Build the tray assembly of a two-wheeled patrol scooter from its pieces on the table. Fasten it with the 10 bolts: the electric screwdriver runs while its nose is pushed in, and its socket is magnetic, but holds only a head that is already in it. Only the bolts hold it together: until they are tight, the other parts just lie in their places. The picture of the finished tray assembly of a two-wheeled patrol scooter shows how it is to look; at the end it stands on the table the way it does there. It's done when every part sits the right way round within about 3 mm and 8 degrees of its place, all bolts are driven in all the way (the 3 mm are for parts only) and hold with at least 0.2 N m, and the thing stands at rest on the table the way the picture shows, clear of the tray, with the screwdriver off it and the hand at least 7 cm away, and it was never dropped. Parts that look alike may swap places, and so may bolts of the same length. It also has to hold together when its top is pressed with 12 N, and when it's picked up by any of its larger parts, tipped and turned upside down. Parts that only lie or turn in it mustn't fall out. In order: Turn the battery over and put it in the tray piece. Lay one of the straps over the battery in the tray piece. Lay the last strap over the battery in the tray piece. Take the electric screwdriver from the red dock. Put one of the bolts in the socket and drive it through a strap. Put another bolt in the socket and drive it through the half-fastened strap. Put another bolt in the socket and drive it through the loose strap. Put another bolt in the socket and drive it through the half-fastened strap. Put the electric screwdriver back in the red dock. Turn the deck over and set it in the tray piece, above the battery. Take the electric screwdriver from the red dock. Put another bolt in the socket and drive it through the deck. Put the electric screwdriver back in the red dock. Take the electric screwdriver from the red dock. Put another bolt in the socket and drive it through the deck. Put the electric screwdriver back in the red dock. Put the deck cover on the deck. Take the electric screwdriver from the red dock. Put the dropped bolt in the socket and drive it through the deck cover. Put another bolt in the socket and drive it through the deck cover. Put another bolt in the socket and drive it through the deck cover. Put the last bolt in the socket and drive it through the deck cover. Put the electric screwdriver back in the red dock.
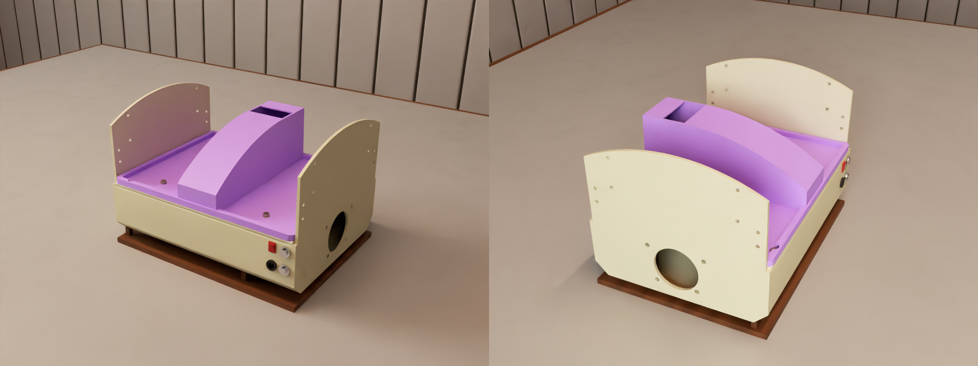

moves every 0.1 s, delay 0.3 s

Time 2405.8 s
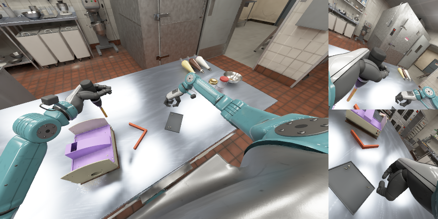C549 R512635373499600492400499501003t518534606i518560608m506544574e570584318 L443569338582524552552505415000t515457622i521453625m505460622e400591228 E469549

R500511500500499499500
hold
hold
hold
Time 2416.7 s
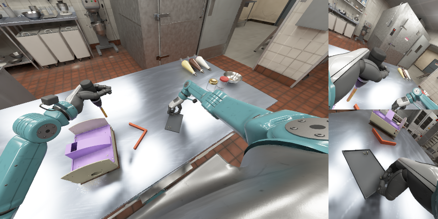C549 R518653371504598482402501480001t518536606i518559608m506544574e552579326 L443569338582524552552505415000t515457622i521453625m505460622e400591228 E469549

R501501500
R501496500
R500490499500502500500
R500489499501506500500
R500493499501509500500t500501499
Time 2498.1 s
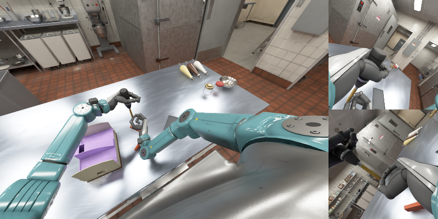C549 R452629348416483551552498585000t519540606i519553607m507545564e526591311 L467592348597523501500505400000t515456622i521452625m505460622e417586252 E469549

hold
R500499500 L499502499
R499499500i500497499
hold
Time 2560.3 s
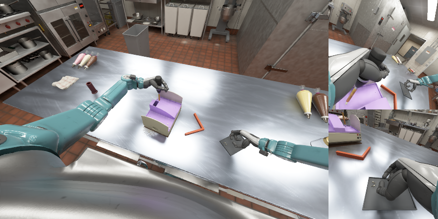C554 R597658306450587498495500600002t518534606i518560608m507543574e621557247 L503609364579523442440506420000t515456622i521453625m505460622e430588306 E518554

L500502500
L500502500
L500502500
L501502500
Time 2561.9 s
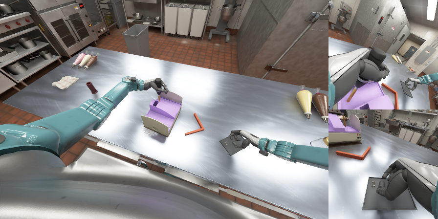C554 R597658306450587498495500600002t518534606i518560608m507543574e621557247 L502613364578522442439506421000t515456622i521452625m505460621e432587307 E518554

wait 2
L500501500
L500503500
L500506500
L500507500
L500505499
hold
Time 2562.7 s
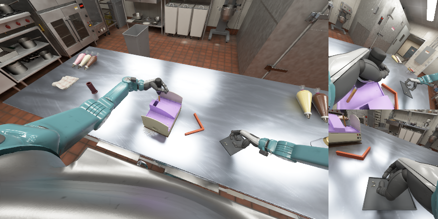C554 R597658306450587498495499600002t518534606i518560608m507543574e621557247 L502613364578522442439506421000t515456622i521452625m505460621e433587308 E518554

L500500501500500500500
L500500501
Lt512470483
hold
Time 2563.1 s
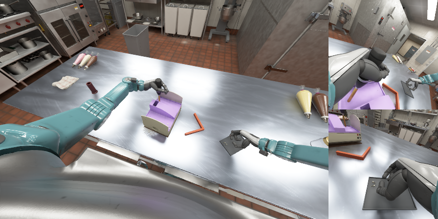C554 R597658306450587498495499600002t518534606i518560608m507543574e621557247 L503614365578523442440507421000t515456622i521452625m505460621e433587308 E518554

hold
hold
hold
L500499500
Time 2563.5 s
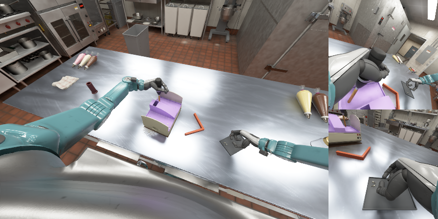C554 R597658306450587498495499600002t518534606i518560608m507543574e621557247 L503613365578523443440507420000t515456622i521452625m505460621e432587308 E518554

L500494500
L501487500
L503481502
L503484502
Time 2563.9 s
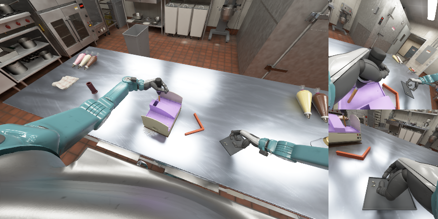C554 R597658306450587498495499600002t518534606i518560608m507543574e621557247 L503613365578523442440506420000t515456622i521452625m505460621e432587308 E518554

hold
hold
hold
hold
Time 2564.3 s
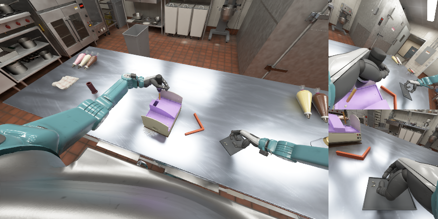C554 R597658306450587498495499600002t518534606i518560608m507543574e621557247 L503607365579523442440506420000t515456622i521452625m505460621e431587307 E518554

hold
L500499500
hold
hold
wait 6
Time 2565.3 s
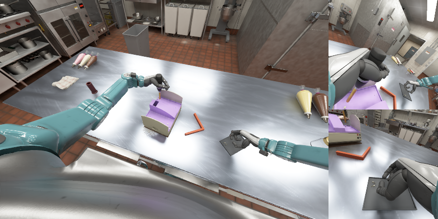C554 R597658306450587498495500600002t518534606i518560608m507543574e621557247 L504607365579522442440507420000t515456622i521452625m505460621e430587307 E518554

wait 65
L500498500
L500490500
L500479500
L500466501
L500457501
L501461501
L501472500
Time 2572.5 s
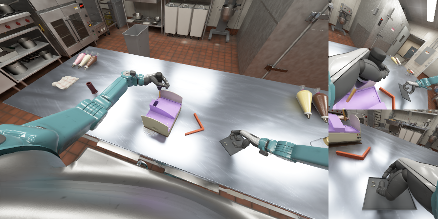C554 R597658306450587498495500600002t518534606i518560608m507543574e621557247 L504604365578522442440506421000t515456622i521452625m505460621e429587307 E518554

L501485500
hold
hold
hold
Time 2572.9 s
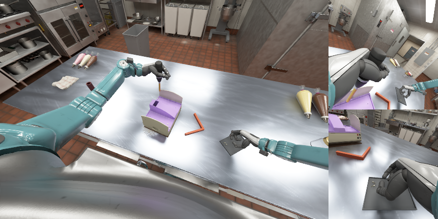C554 R597658306450587498495500600002t518534606i518560608m507543574e621557247 L504587366578523442440506420000t515456622i521453625m505460621e424584308 E518554

hold
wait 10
R500493500
R501482501e507487493
R505472507
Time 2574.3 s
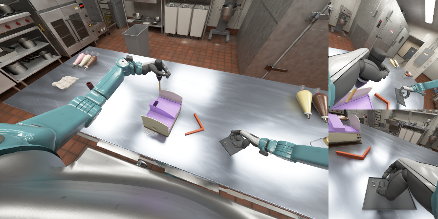C554 R597658306450587498495500600002t518534606i518560608m507543574e621557247 L504586366579522442440507420000t515456622i521453625m505460621e424584308 E518554

R509467514
R512465521
R515466526
R517467528
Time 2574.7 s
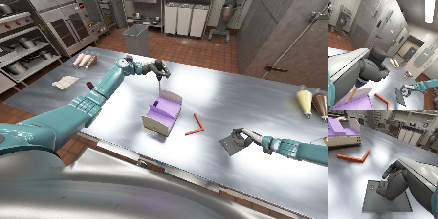C554 R598652307451587498495499600002t518534606i518560608m507543574e623552246 L504586366579522442440507420000t515456622i521453625m505460621e424584309 E518554

R517468529
R516468530
R514467530
R515468528
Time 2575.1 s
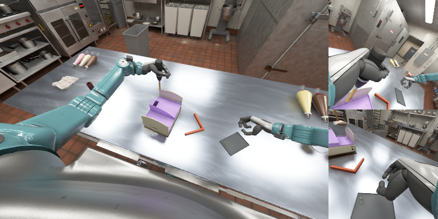C554 R604637317451587498495500600002t518534606i518560608m507543574e623542249 L504586366579522442440507420000t515456622i521453625m505460621e425584308 E518554

R518470526501500500500
R515477521501500501500
R507487512
R502496504
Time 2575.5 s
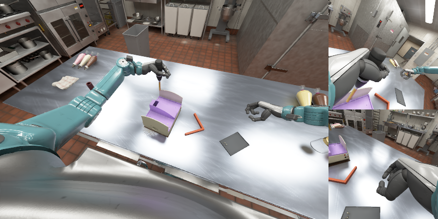C554 R611623330451587498495500600002t518534606i518560608m507543574e620538255 L504586366579522442440507420000t515456622i521453625m505460621e425584308 E518554

hold
hold
hold
hold
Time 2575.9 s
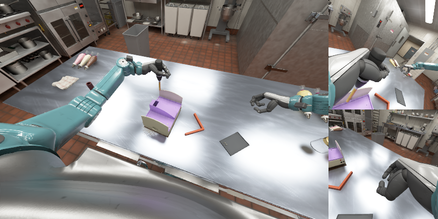C554 R615616336450586498495499600002t518534606i518560608m507543574e617538259 L504586366579522442440507420000t515456622i521453625m505460621e424584308 E518554

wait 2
R499500500
R497499501501501502500
R494497503501502505500
R489496505502504508500
R485494508503505511500
R482493509503507514500
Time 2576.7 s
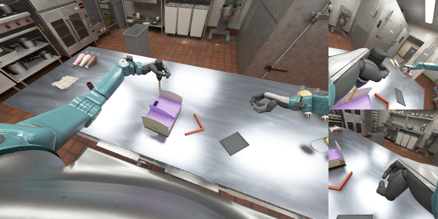C554 R615616336449586499495498600002t518534606i518560608m507543574e617538258 L504586366579522442440507420000t515456622i521453625m505460621e424584308 E518554

R480490511503508517500
R479486513504510521500
R478482515504512524500
R480479516503513526500e501508497
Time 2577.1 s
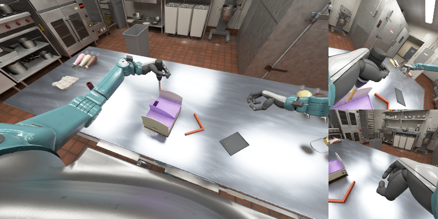C554 R608614339436577506503495600002t518534606i518560608m507543574e618540258 L504586366579522442440507420000t515456622i521453625m505460621e424584308 E518554

R483476516503514529500
R487473516503515532500e502510495
R493471515503516534500
R498470515502517536500
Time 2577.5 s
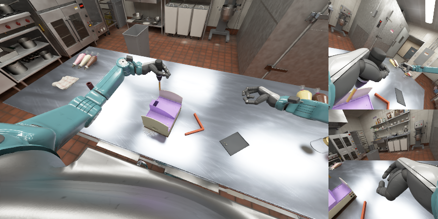C554 R599605346417551522522494597002t518534606i518560608m507543574e618544256 L504586366579522442440507420000t515456622i521453625m505460621e424584308 E518554

R505471514501517538500e502512493
R512472511500517540500
R518475509500517542500
R523479506499517543500
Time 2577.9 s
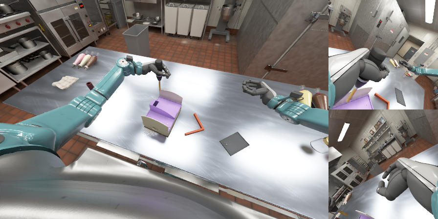C554 R595591354410505544544508589002t518534606i518560608m507543574e620549253 L504586366579522442440506420000t515456622i521453625m505460621e424584308 E518554

R527485504498517544500
R529490501497516545500
R530496497497515545500
R529501495497514545500
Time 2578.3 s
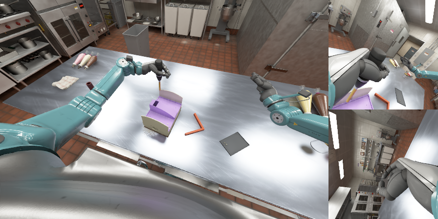C554 R603578359436457564551539577002t518534606i518560608m507543574e621554249 L504586366579522442440507420000t515456622i521453625m505460621e424584308 E518554

R527506492497512546500e503509488
R522509491497511546500
R520509489499511548500e502509487
R522505487505515555500
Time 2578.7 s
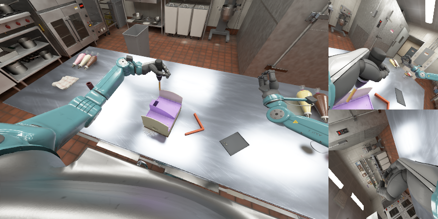C554 R616575359483435574534567566002t518534606i518560608m507543574e622558244 L504586366579522442440507420000t515456622i521453625m505460621e424584308 E518554

R526505483512521563500
R525508480516525566500
R518515477516526565500e498513493
R508518475514526562500
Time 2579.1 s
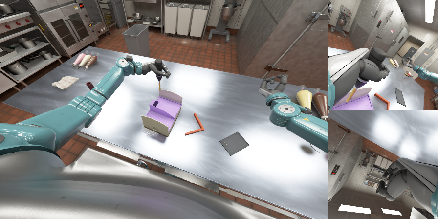C554 R629579354549449571484575564002t518534606i518560608m507543574e623562239 L504586366579522442440507420000t515456622i521453625m505460621e424584308 E518554

R499520475512525559500
R492518476510525555500
R486517477508523550500e497510493
R481513478507522545500
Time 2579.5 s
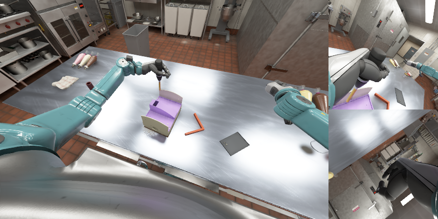C554 R639586343593511536462527589002t518534606i518560608m507543574e622566236 L504586365579522442440506420000t515456622i521453625m505460621e424584308 E518554

R478509479505520541500 Li496534476
R477505481502518537500
R478503482501516533500
R479500484500513528500e498507495
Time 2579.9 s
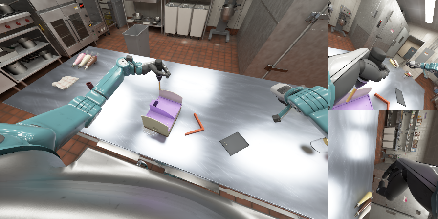C554 R632596332568572513489493599002t518534606i518560608m507543574e621570233 L504586366579522442440507420000t515456622i521453625m505460621e424584308 E518554

R482498486499511523500
R485498488499509519500
R488497490499508516500
R491498492499506512500
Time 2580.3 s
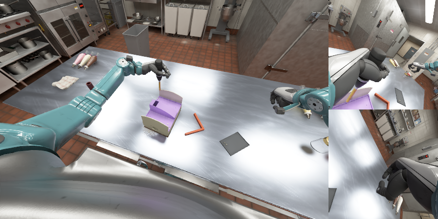C554 R621598324527596503517492598002t518534606i518560608m507543574e621572230 L504586366579522442440507420000t515456622i521453625m505460621e424584308 E518554

R494498495499503507500
R497499497499502504500
R499499499
R500500500500500500500
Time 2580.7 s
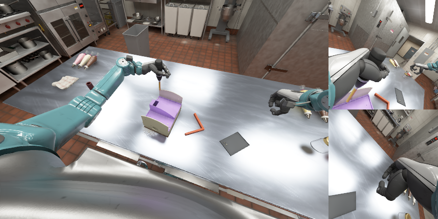C554 R615597319503600501530498595002t518534606i518560608m507543574e621573228 L504586366579522442440507420000t515456622i521453625m505460621e424584308 E518554

hold
R500500500
hold
hold
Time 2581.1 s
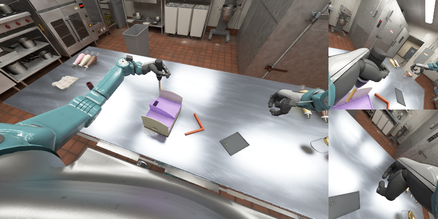C554 R614597319500600500531500595002t518534606i518560608m507543574e621573228 L504586366579522442440507420000t515456622i521453625m505460621e424584308 E518554

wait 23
E497500
E479500
E449500
E414501
E386501
E370501
